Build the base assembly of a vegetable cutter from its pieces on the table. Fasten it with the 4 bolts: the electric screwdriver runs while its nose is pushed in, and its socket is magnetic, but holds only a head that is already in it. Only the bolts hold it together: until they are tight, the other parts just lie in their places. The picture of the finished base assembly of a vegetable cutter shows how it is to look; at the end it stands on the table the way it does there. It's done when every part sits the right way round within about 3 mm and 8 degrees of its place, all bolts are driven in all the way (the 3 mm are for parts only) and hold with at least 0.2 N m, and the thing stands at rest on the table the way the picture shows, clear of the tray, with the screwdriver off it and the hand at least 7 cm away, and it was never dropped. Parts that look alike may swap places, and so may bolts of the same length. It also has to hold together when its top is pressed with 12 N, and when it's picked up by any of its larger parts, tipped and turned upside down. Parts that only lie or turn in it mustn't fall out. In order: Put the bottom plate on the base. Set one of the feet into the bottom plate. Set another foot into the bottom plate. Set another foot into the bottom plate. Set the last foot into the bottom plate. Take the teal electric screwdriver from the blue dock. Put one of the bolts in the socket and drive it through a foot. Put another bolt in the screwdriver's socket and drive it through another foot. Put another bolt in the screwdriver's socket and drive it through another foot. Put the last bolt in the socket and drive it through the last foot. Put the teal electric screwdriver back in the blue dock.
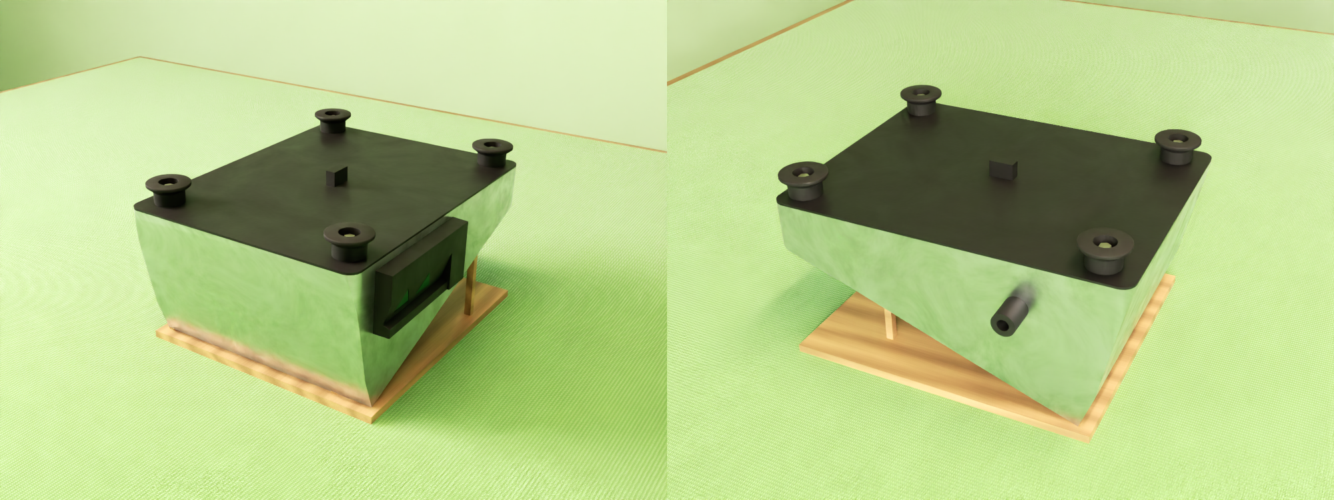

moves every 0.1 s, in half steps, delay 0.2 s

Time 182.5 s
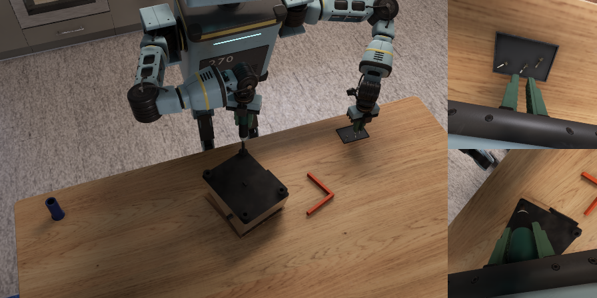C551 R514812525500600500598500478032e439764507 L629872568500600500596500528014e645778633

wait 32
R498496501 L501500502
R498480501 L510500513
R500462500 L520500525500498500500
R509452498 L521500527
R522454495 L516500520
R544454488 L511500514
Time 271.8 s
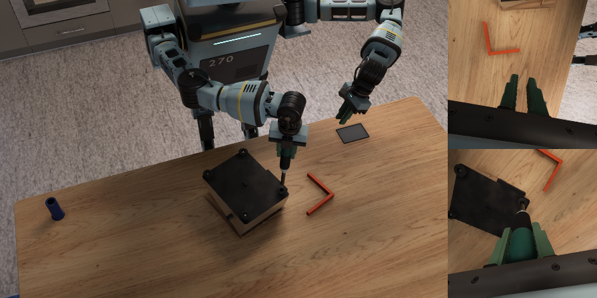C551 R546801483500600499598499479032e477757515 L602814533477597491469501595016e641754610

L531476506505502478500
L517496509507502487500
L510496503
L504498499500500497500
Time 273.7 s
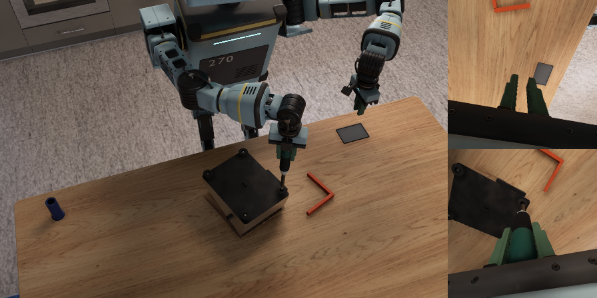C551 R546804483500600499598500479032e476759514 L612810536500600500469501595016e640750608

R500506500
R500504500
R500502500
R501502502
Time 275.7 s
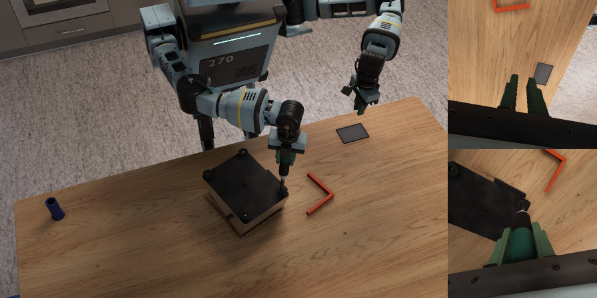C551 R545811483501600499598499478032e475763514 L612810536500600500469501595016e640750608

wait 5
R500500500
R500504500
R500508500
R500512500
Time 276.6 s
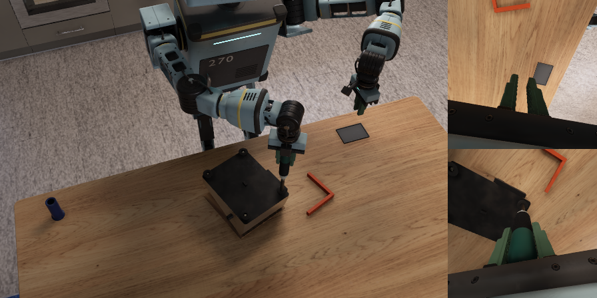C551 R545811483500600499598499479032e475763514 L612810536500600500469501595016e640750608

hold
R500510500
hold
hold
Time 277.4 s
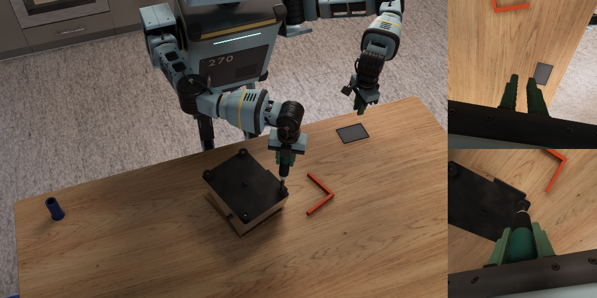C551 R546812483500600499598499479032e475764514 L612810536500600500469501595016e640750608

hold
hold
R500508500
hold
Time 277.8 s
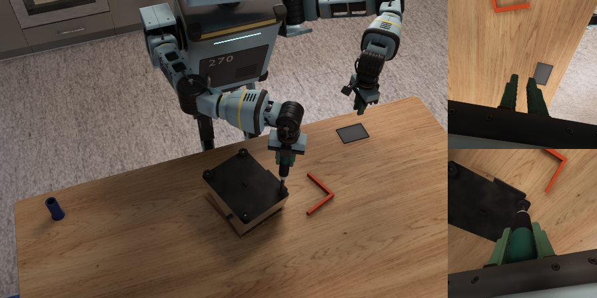C551 R545812483501600499598499479032e475764514 L612810536500600500469501595016e640750608

hold
R500508500
R500510500
hold
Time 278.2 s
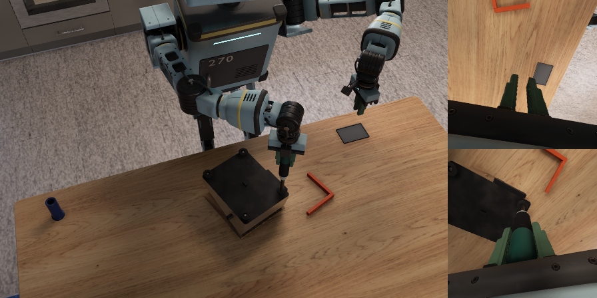C551 R545812483500600499598499479032e475764514 L612810536500600500469501595016e640750608

hold
hold
hold
hold
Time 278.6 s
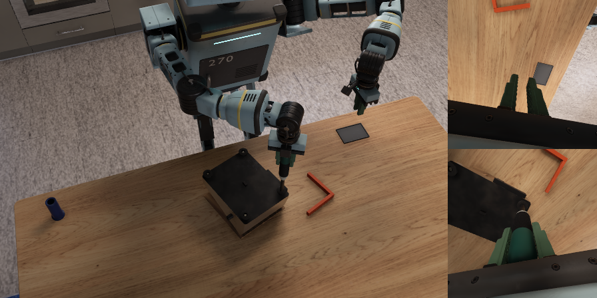C551 R546812483500600499598499479032e475764514 L612810536500600500469501595016e640750608

R500508500
hold
hold
R500508500
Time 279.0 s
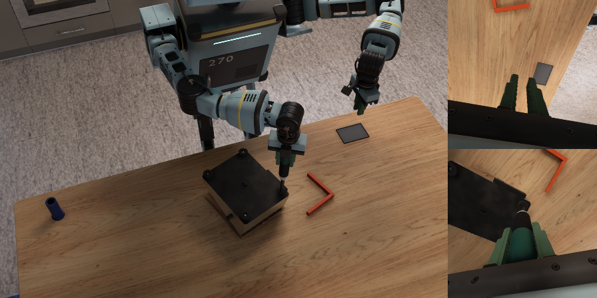C551 R546812483500600499598499479032e475764514 L612810536500600500469501595016e640750608

hold
R500510500
hold
hold
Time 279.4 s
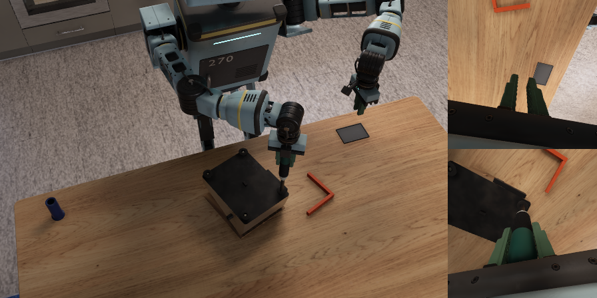C551 R546812483500600499598499479032e475764514 L612810536500600500469501595016e640750608

hold
hold
hold
hold
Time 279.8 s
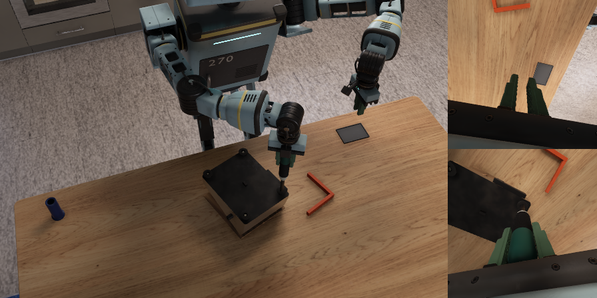C551 R546813483500600499598499479032e475764514 L612810536500600500469501595016e640750608

hold
R500508500
hold
hold
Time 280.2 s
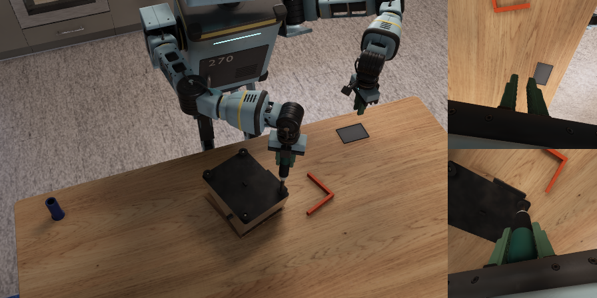C551 R546813483500600499598499479032e475764514 L612810536500600500469501595016e640750608

R500508500
hold
hold
R499508498
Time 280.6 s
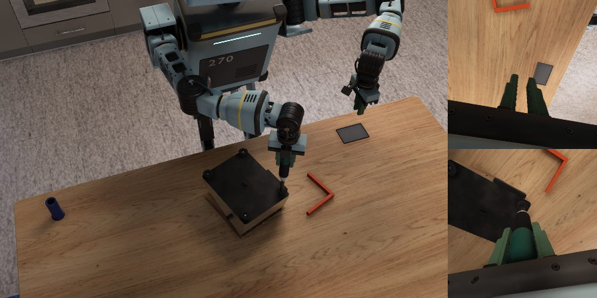C551 R546813483500600499598500480032e475764514 L612810536500600499469501595016e640750608

hold
hold
hold
R500510500
hold
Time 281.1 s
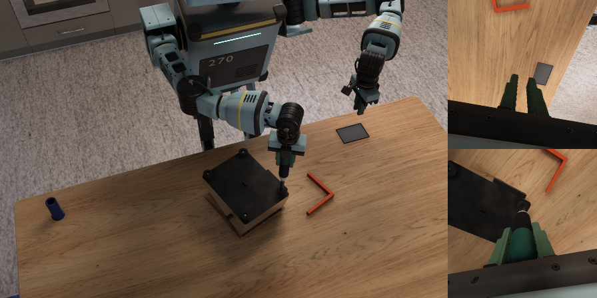C551 R546813483500600499598499479032e475764514 L612810536500600499469501595016e640750608

hold
R499504498
R499500498
R499498498
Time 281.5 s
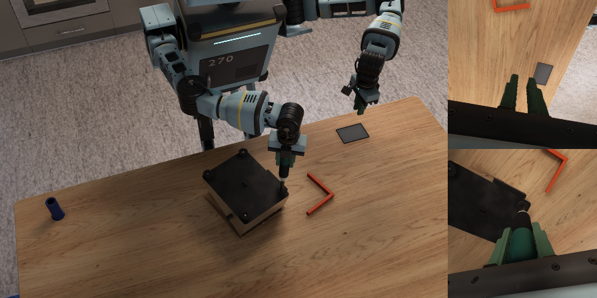C551 R546813483500600499598499479032e475764514 L612810536500600499469501595016e640750608

R500498500
R498498501
hold
hold
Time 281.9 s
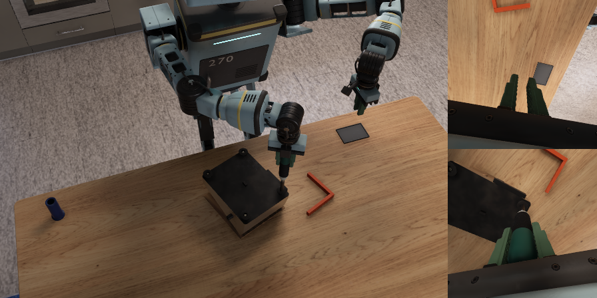C551 R546812483500600499598499479032e475764514 L612810536500600500469501595016e640750608

R500498500
hold
hold
hold
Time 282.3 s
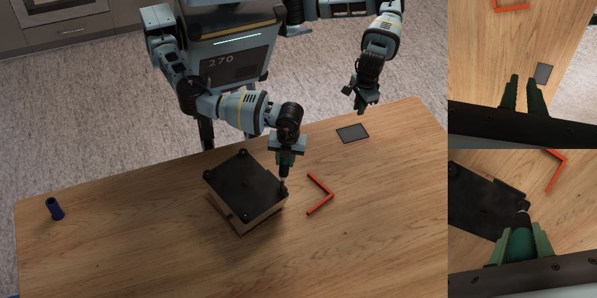C551 R545812483501600500598499479032e475764513 L612810536500600499469501595016e640750608

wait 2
R498492501
R498474501
R493458501
R476458501
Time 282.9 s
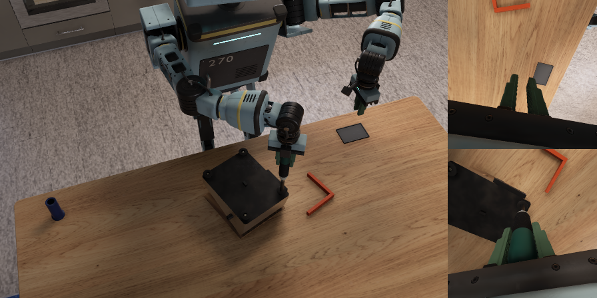C551 R545810483501600499598499478032e475763513 L612810536500600500469500595016e640750608

R450466499
R423474497e416486475
R403482497
R395484499
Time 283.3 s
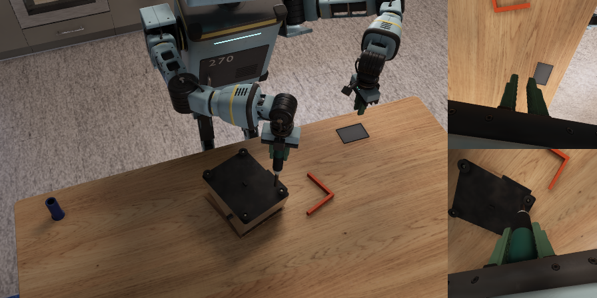C551 R538803483501600499598499479032e469760512 L613810536500600500469501595016e640750608

R395484499
R398484497e399494495
R398484497
R396484498
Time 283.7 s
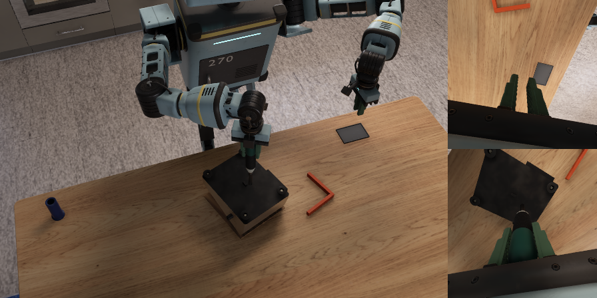C551 R515800482501600499598499479032e446759507 L612810536500600500469501595016e640750608

R395486499
R396488498
R396490498e412500524
R396490498
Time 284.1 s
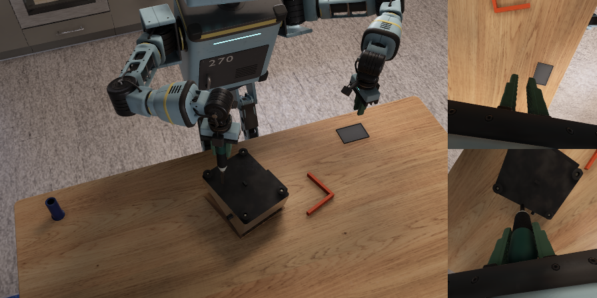C551 R493797482501600499598499478032e425759509 L612810536500600499469501595016e640750608

R396492498
R395496499
R395498499
R396498498e426504546
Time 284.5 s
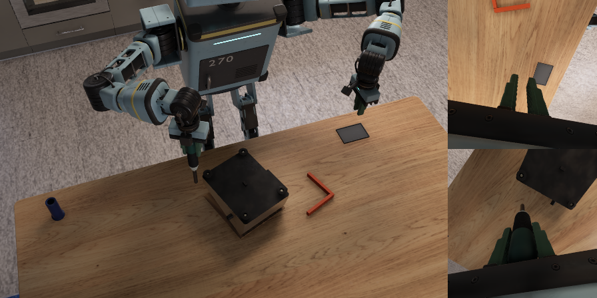C551 R470795482501600499598499479032e406760515 L612810536500600500469501595016e640750608

R396498498
R398498500
R396496498
R395498496
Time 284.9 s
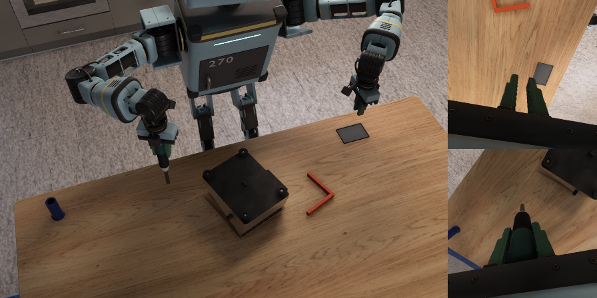C551 R447796482501600499598499479032e390762525 L612810536500600500469501595016e640750608

R395498496
R396498498
R398502500e462504548
R398504500
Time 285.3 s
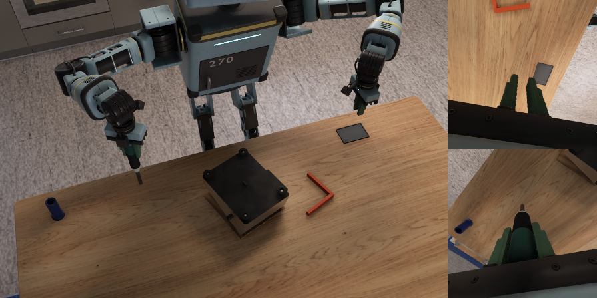C551 R424796481501600499598499479032e378765536 L612810536500600499469501595016e640750608

R398508500
R398514500
R399518498
R401522497
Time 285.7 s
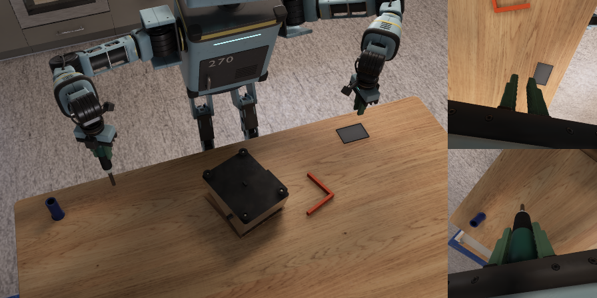C551 R401797481500600499598500479032e371767547 L612810536500600500469501595016e640750608

R402526499
R402528499
R402528499
R402528499
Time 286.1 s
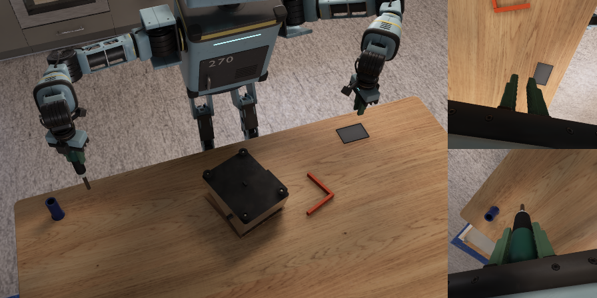C551 R379803481500600500598500479032e367769554 L612810536500600500469501595016e640750608

R405528499
R405526499
R413524497
R436518497
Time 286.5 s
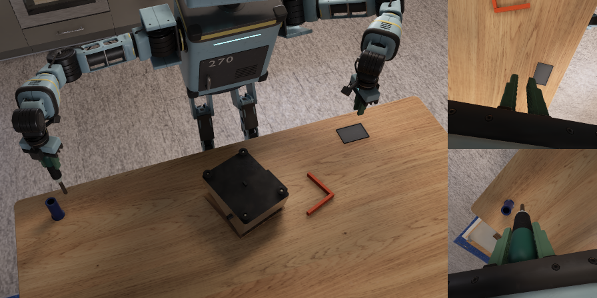C551 R357810481500600500598500479032e365770556 L612810536500600500469501595016e640750608

R459510497
R478504497
R489500499
hold
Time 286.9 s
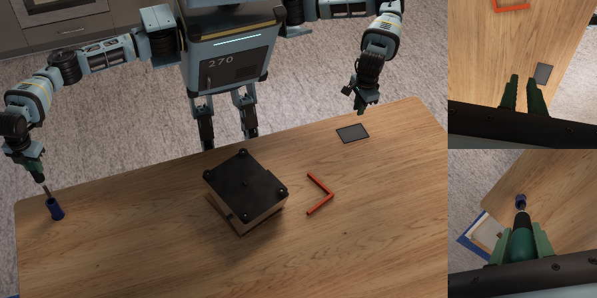C551 R344814481500600500598500479032e366770554 L612810536500600500469501595016e640750608

R500498500
hold
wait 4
R500504500
R500520500
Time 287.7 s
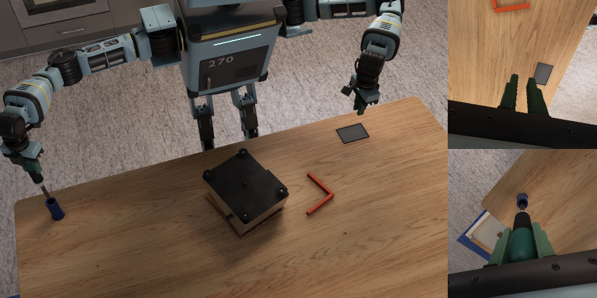C551 R343814481500600499598500479032e367770554 L612810536500600500469501595016e640750608

R501534502
R501542502
R500546500
R500550500
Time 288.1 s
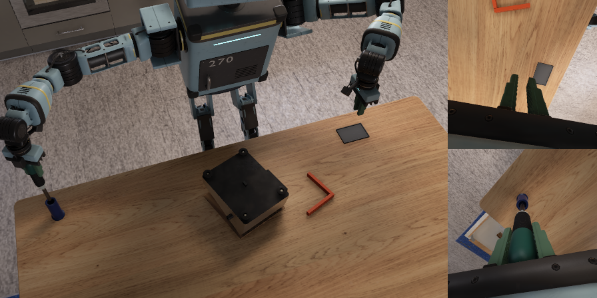C551 R343820481500600499598500479032e366771554 L612810536500600500469501595016e640750608

R500552500
R500552503
R500548503
R500536500
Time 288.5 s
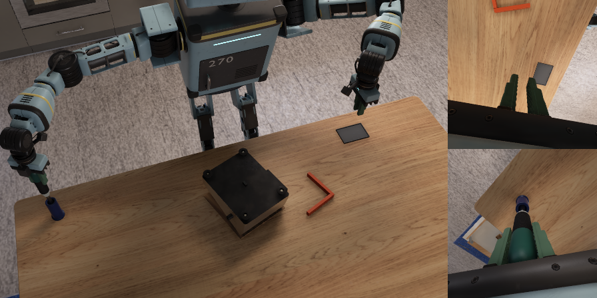C551 R343831481500600499598500479032e366772555 L612810536500600500469501595016e640750608

R500526500
R500518500
R500514500
R500512500
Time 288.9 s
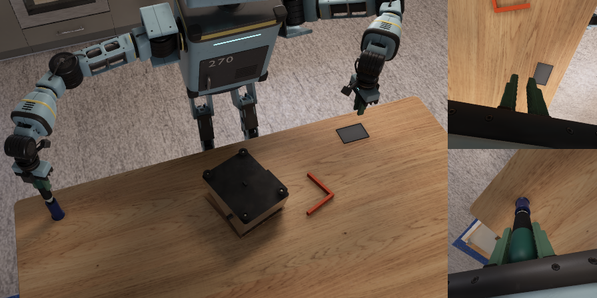C551 R343840481500600500598500479032e367774554 L612810536500600500469501595016e640750608

R501512502
R501510502
R500506500
hold
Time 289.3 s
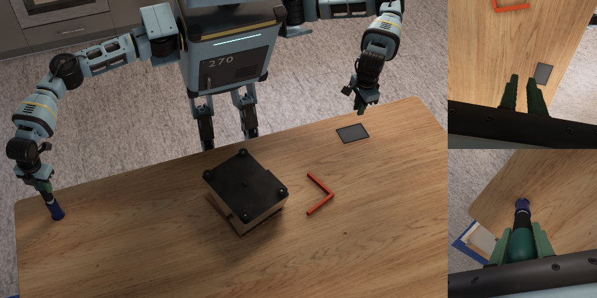C551 R343843481500600499598500479032e367774553 L612810536500600500469501595016e640750608

R500502503500500500530
hold
R500500500
hold
